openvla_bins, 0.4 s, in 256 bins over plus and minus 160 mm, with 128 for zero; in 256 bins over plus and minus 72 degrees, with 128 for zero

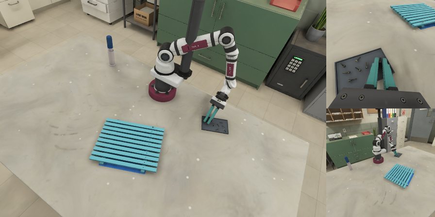R 245 70 1142, -51 86 5, -80 -49 33, 11. Camera 902, 9 -65 -75

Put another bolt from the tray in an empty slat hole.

128 128 128 128 128 128 0
